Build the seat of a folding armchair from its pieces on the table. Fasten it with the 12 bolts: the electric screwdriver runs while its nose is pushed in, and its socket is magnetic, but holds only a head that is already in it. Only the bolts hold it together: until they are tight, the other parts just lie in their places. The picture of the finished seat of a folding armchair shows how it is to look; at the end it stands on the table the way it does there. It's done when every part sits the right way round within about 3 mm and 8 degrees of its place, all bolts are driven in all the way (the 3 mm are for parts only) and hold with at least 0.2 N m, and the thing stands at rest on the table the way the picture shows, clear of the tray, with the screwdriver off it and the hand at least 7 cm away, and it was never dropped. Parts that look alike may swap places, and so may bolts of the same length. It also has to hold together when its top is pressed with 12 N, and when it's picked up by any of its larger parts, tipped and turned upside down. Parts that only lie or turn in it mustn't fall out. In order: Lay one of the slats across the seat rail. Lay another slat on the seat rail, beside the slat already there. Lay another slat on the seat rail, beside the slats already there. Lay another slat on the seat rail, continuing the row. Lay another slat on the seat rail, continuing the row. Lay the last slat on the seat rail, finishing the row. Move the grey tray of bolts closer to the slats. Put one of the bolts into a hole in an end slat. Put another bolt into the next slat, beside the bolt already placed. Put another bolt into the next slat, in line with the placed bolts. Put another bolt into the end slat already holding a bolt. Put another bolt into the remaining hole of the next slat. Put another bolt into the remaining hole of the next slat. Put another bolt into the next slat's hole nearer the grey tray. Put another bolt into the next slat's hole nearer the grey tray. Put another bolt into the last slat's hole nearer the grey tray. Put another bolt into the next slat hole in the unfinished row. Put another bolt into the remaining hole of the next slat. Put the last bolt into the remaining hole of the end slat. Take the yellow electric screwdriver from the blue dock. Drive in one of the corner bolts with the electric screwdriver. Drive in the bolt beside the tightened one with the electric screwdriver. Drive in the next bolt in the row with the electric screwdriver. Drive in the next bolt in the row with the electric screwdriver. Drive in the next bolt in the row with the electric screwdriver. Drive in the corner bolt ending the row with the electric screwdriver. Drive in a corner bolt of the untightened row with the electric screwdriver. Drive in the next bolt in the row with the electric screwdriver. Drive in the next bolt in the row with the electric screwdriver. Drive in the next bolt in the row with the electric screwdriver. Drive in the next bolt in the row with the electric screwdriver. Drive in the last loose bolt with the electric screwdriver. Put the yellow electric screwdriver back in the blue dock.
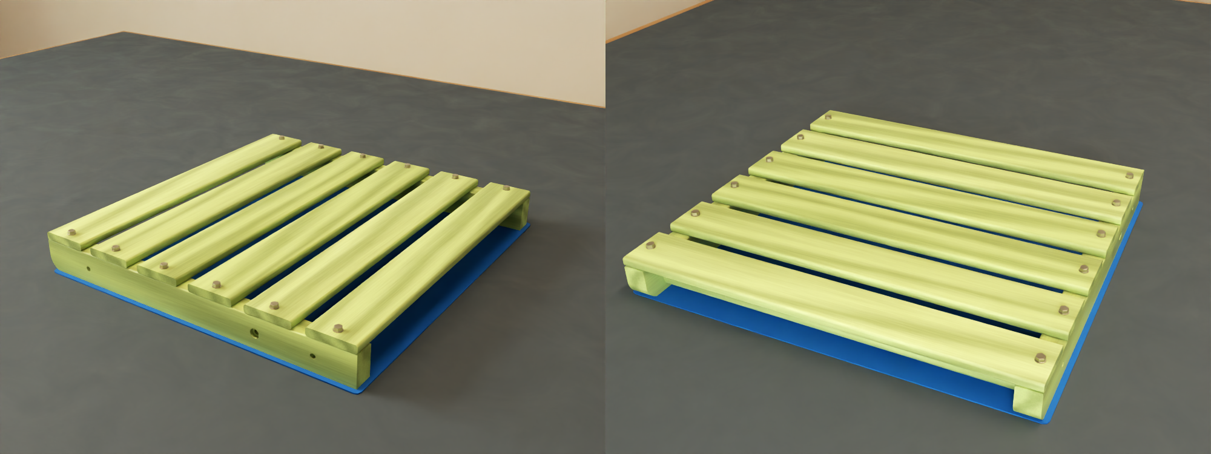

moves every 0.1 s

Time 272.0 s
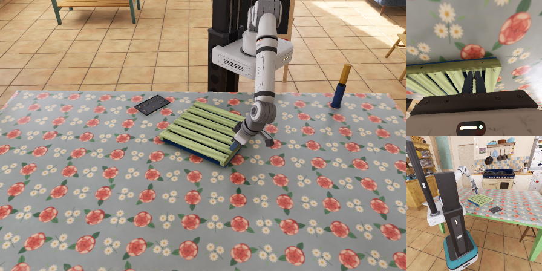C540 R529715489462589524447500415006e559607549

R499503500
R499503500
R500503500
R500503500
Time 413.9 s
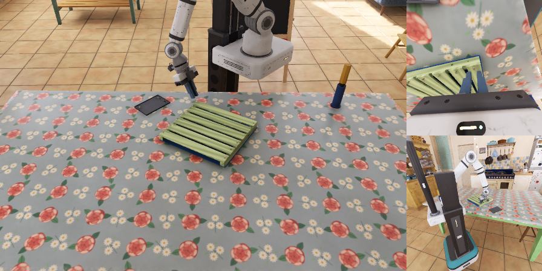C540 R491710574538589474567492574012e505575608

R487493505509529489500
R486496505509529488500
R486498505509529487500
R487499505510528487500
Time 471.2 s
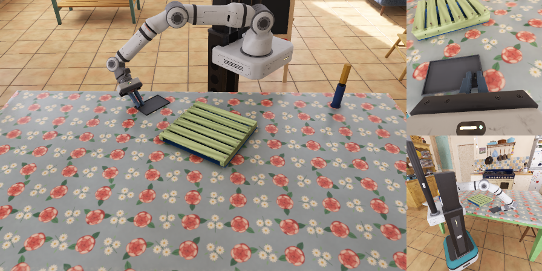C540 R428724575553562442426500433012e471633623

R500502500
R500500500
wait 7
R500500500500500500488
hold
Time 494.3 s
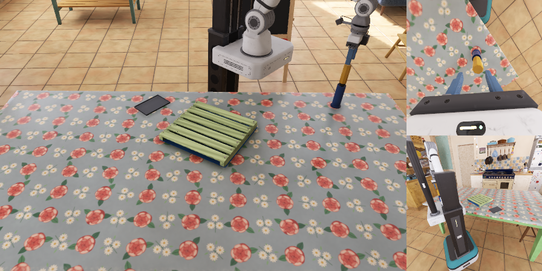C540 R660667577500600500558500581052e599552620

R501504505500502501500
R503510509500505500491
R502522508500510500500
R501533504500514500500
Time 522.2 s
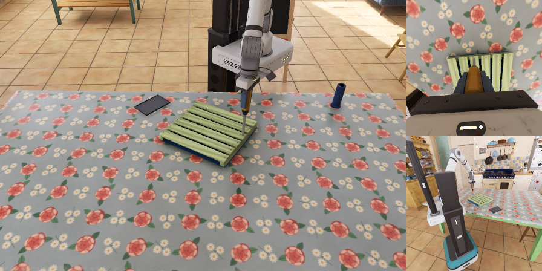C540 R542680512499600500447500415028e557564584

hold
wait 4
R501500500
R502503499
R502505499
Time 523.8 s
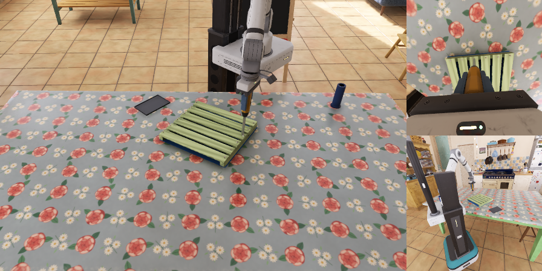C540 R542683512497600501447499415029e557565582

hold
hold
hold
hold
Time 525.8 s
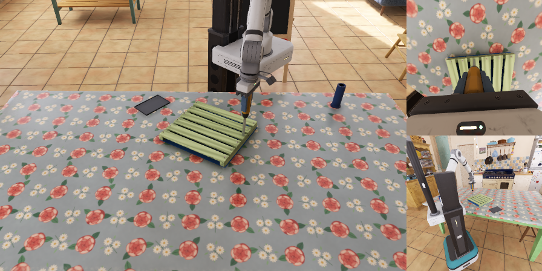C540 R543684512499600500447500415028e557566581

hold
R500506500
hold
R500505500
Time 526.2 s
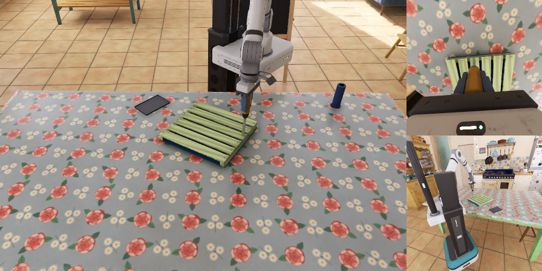C540 R543684512499600500447500415028e557566581

hold
R500505500
hold
R500505500
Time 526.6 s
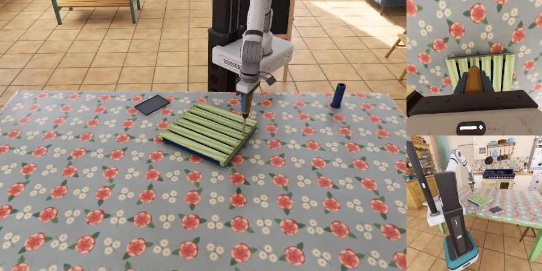C540 R543684512499600500447500415028e557566581

R500506500
hold
hold
R500505500
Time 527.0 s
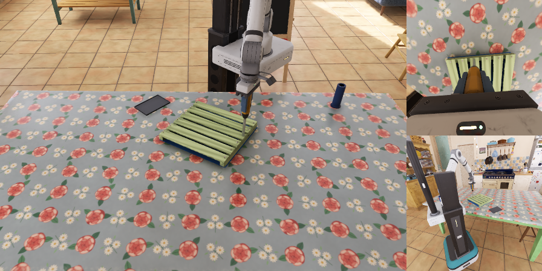C540 R543685512499600500447500415028e557566581

hold
R500505500
hold
R500505500
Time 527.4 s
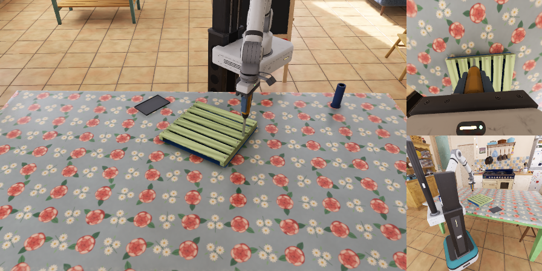C540 R543685512499600500447500415028e557566581

R500506500
hold
hold
hold
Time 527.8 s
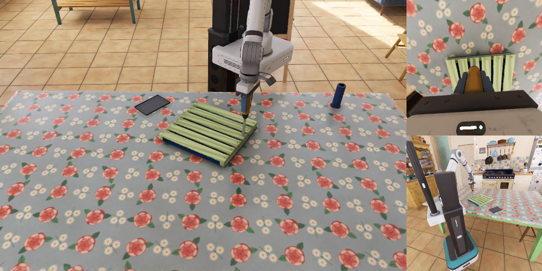C540 R543685512499600500447500415028e557566581

hold
hold
hold
R500502500
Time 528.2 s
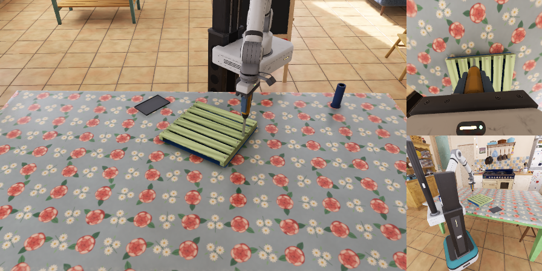C540 R542685512499600500447500415028e557566581

R500496500
R498489497
R494483491
R488482483
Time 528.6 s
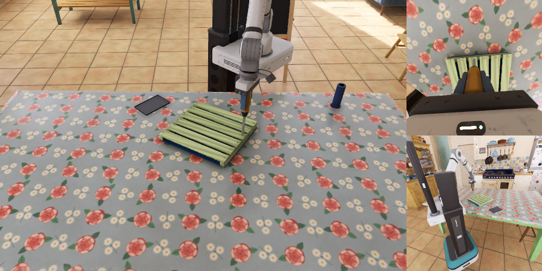C540 R542681510500600500447500415028e557565582

R485490477
R485500477
R489505483
R494504491
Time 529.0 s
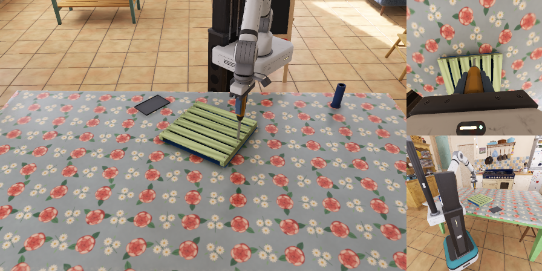C540 R536680502500600501447500415028e554570577

hold
hold
hold
hold
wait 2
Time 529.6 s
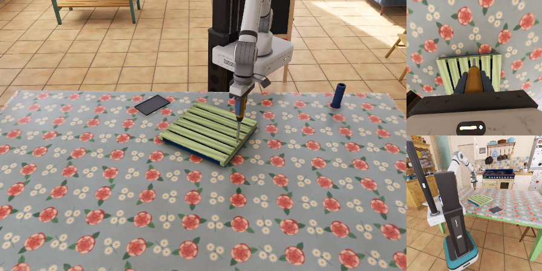C540 R536680501499600500447500415028e554570577

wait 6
R500500500
R500503500
R501505499
R501506499
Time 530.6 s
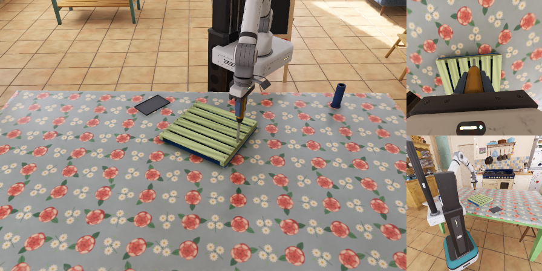C540 R536682501499600500447500415028e554571576

R500506500
R500506500
R500507500
hold
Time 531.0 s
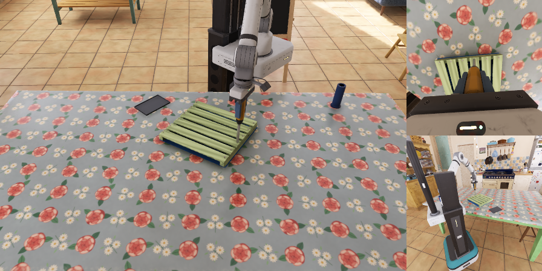C540 R536683501499600501447500415028e554572575

R500505500
hold
R500505500
hold
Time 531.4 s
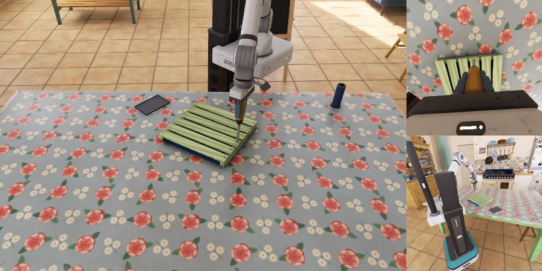C540 R536684501499600501447500415028e554572575

R500505500
hold
R501506500
hold
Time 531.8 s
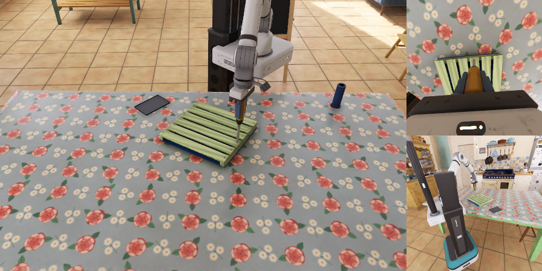C540 R536684501499600501447500415028e554572575

hold
R500505500
hold
R500505500
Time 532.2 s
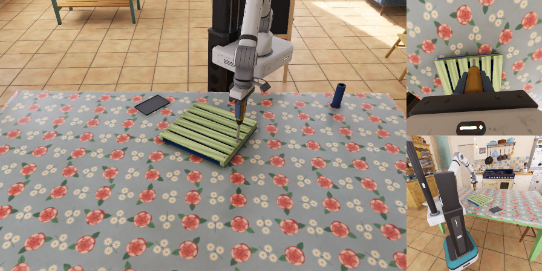C540 R536684501499600501447500415028e554572575

R500506500
hold
hold
hold
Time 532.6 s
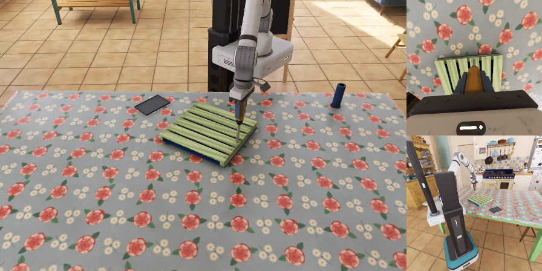C540 R536684501499600501447500415028e553572575

hold
hold
hold
hold
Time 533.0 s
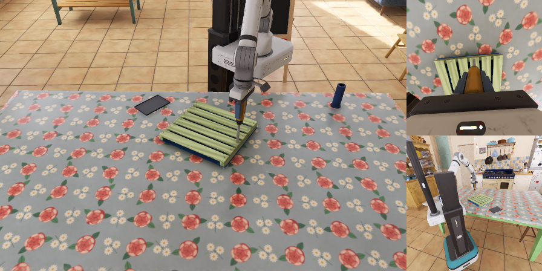C540 R536684501499600500447500415028e553572575

R501506500
hold
hold
hold
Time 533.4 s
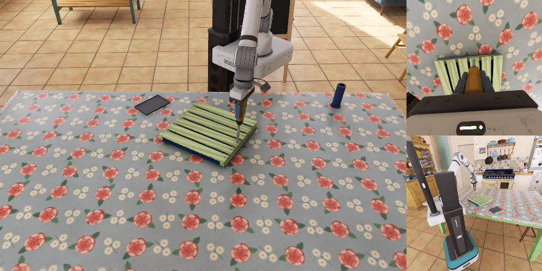C540 R536684501499600500447500415028e554572575

hold
hold
hold
R500506500
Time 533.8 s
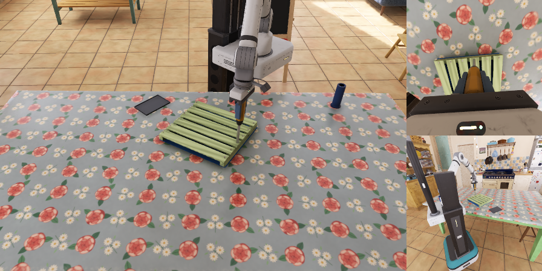C540 R536684501499600500447500415028e554572575

hold
hold
hold
hold
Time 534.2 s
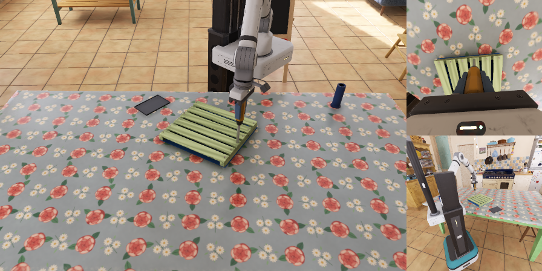C540 R536685501499600500447500415028e553572574

hold
hold
R500506500
hold
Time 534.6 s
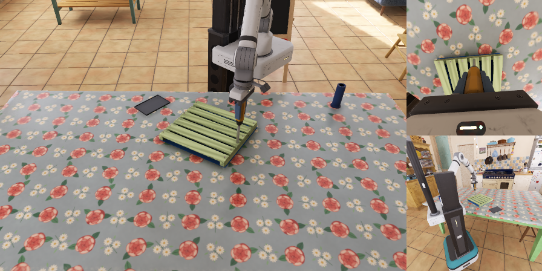C540 R536685501499600500447500415028e553572574

hold
hold
hold
R501506500
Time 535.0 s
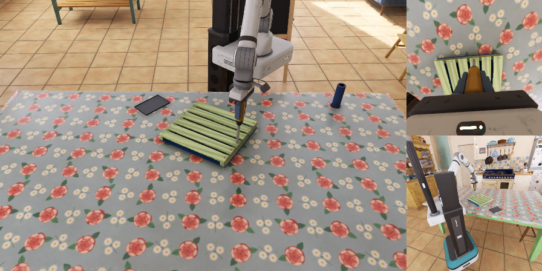C540 R536685501499600500447500415028e553572574

hold
hold
hold
hold
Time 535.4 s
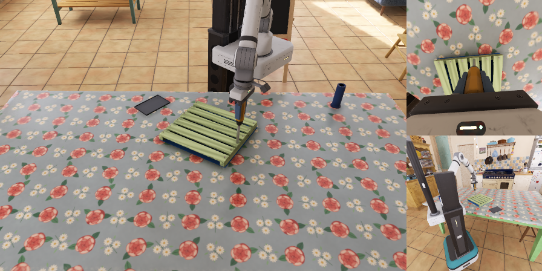C540 R536685501499600500447500415028e553572574

hold
hold
hold
hold
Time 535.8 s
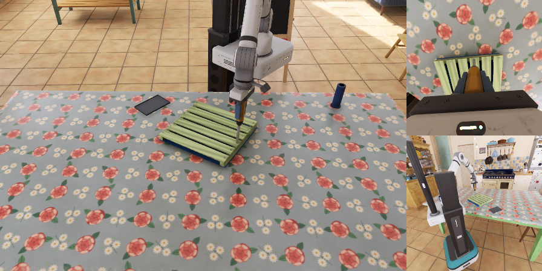C540 R536685501499600500447500415028e553572574

R500503500
R500497500
R497489497
R494483491
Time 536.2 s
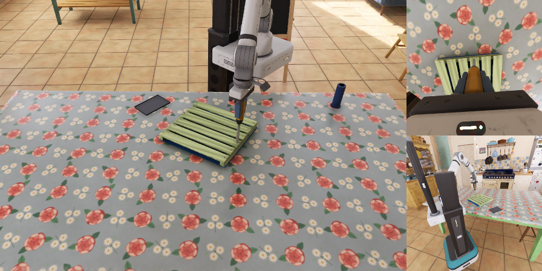C540 R535682500500600501447500415028e553572575

R489481483
R485489478
R485498478
R489505483
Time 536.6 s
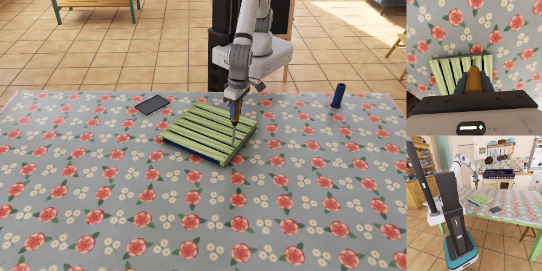C540 R530679492500600501447500415028e551575572

R494505490
hold
hold
hold
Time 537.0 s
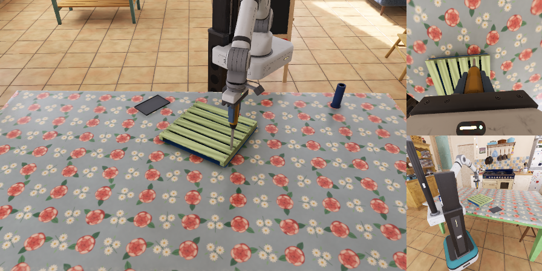C540 R529680490499600500447500415028e550578570

hold
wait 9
R500501500
R501504500
R501506500
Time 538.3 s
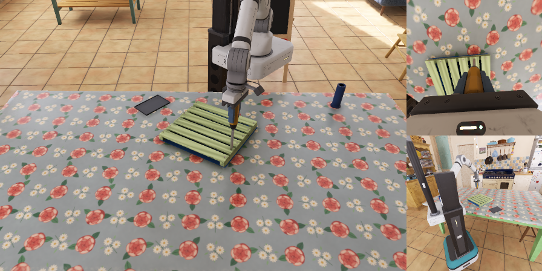C540 R529681490499600500447500415028e550578569

R501506500
R500506500
R500507500
hold
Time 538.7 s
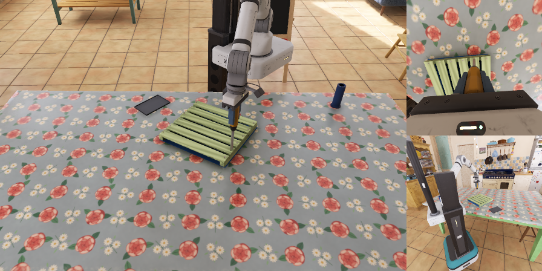C540 R529683490499600500447500415028e550579569

hold
R501505500
hold
R500505501
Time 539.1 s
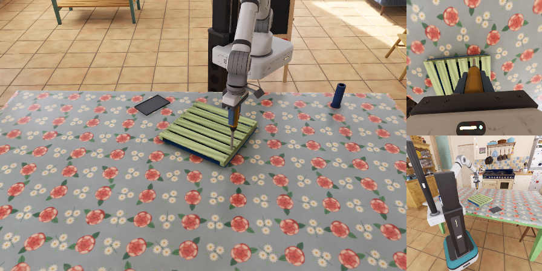C540 R529683490499600500447500415028e550579568

hold
R501505500
R501505500
R501506500
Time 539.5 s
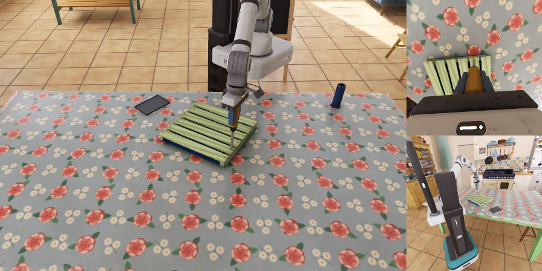C540 R529683490499600500447499415028e550579568

hold
hold
R500506500
hold
